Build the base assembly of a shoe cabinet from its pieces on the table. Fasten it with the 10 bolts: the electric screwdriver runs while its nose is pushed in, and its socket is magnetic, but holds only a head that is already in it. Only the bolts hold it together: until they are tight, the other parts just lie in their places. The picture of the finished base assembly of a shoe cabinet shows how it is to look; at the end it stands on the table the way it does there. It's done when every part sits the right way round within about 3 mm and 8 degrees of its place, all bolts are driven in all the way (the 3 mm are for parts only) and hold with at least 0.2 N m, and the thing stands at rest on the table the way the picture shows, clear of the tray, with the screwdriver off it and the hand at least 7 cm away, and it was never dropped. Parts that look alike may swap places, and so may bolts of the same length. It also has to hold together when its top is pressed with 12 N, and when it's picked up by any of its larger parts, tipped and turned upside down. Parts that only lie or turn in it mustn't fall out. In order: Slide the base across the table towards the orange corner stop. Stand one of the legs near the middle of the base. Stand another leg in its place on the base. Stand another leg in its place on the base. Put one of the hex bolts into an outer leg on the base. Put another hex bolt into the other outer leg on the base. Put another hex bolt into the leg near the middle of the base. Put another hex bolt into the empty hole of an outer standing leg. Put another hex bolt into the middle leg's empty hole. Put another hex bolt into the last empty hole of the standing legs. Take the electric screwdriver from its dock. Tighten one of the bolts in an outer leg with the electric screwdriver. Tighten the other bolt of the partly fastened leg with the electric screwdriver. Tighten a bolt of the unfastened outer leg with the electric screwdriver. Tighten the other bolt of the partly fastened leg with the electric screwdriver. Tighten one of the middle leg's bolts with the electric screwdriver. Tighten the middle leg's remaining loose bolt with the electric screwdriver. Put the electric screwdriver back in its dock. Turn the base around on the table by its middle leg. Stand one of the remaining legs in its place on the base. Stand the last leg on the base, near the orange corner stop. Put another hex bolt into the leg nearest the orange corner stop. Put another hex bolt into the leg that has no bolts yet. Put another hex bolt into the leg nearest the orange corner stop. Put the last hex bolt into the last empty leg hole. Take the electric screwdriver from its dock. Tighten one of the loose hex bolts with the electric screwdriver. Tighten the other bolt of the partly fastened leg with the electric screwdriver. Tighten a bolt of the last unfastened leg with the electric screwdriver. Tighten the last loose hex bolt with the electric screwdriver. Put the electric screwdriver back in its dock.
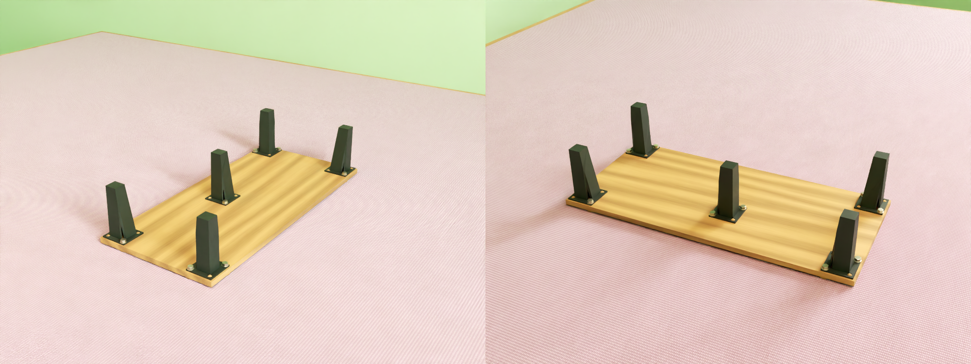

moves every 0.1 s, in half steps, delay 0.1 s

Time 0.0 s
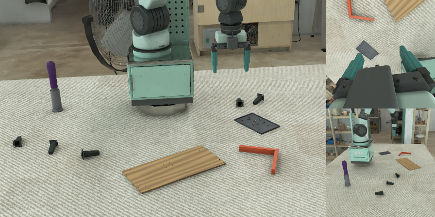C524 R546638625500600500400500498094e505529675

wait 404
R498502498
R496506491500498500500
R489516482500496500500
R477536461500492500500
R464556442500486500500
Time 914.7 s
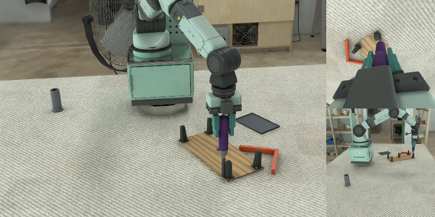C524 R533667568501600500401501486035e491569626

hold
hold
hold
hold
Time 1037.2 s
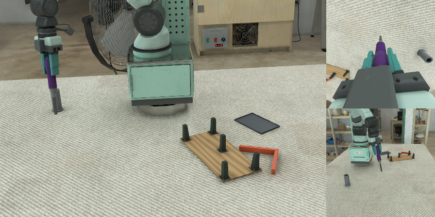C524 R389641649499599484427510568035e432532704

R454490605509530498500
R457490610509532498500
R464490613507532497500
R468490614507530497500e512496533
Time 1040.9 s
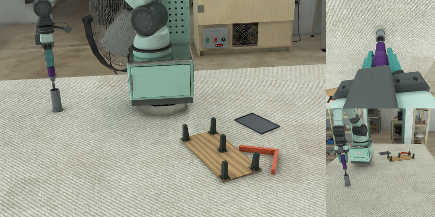C524 R375656710499600499476500597035e428536722

R502540500
R500528500
R502522500
R500514500
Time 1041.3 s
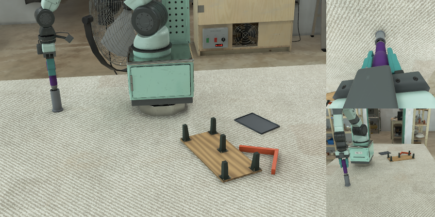C524 R375665710499600499476500597035e422540723

R500512500
hold
hold
hold
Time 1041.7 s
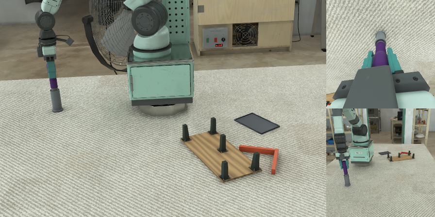C524 R375667710499600499476501597035e420541723

hold
hold
R500502502502500500521
R500504502
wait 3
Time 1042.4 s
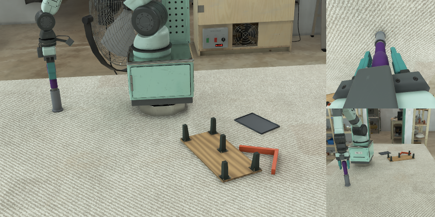C524 R375668710499600499476501597056e420542723

hold
hold
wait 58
R500492500
R500482500
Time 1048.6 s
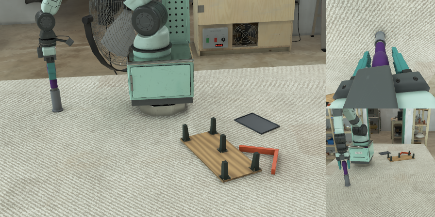C524 R375668710498600499476500597056e420541722

R498460500
R498444500
R498428500
R500426500
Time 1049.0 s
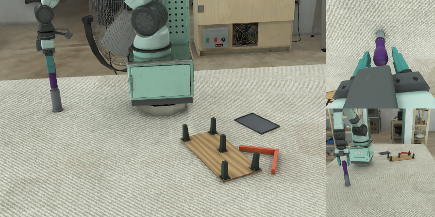C524 R375659710498600499476500597056e425538722

R500428498e545472500
R500438500
R500456500
R500472500
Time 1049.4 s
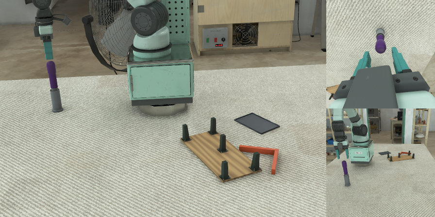C524 R375645710498600499476500597056e434532722

R500488500
hold
R500500500
hold
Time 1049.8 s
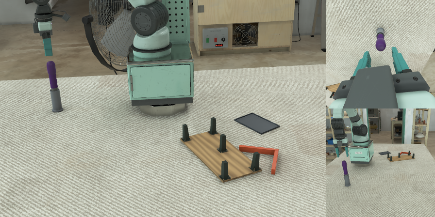C524 R375643710498600499476500597056e436530722

hold
hold
hold
hold
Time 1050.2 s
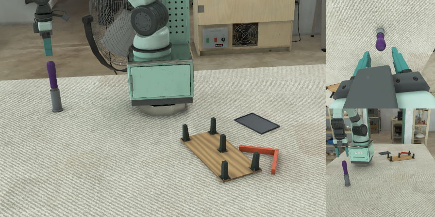C524 R375643710498600499476500597056e436530722

hold
hold
hold
hold
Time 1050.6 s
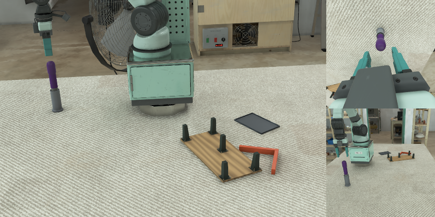C524 R375643710498600499476500597056e436530722

done
